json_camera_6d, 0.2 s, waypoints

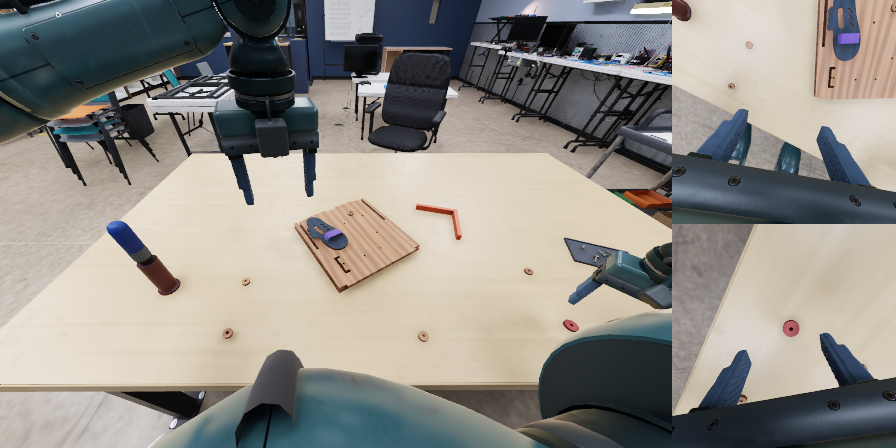R 515 170 428, 0 75 67, -70 -47 53, 78. L -85 -50 338, -5 72 69, 96 -16 24, 78. Base. Head -12 42. Camera 490, 0 -75 -67
{"right": {"position": [0.515, 0.170, 0.428], "rotation": [-0.709, 0.469, -0.526, -0.705, -0.472, 0.530], "gripper": 0.078}, "left": {"position": [-0.085, -0.050, 0.338], "rotation": [-0.285, -0.674, 0.681, 0.957, -0.165, 0.238], "gripper": 0.078}, "base": [0.000, 0.000, 0.000], "head": [-0.211, 0.729]}

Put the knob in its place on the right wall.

{"right": {"position": [0.515, 0.185, 0.442], "rotation": [-0.709, 0.469, -0.526, -0.705, -0.472, 0.530], "gripper": 0.039}, "left": {"position": [-0.108, -0.010, 0.351], "rotation": [-0.386, -0.700, 0.601, 0.914, -0.202, 0.351], "gripper": 0.038}, "base": [0.000, 0.000, 0.000], "head": [-0.211, 0.729]}
